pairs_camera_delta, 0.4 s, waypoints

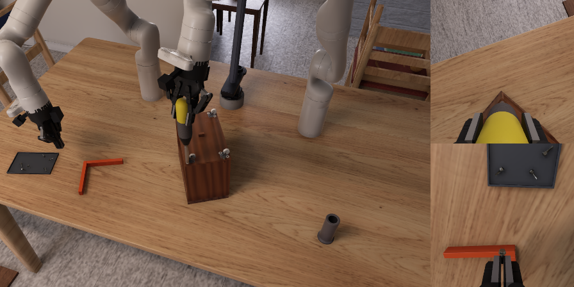R -505 -6 1183, 17 76 63, 0 -64 77, 2. L -79 -76 907, -20 83 51, -79 -45 43, 37. Camera 967, 1 -70 -71

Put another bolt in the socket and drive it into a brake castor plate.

R: position x=+73 y=-12 z=-30 rotation rx=-9.3 ry=-17.1 rz=-20.8 grip=-2 | L: position x=+0 y=+3 z=+3 rotation rx=+0.1 ry=+0.1 rz=+0.0 grip=-11
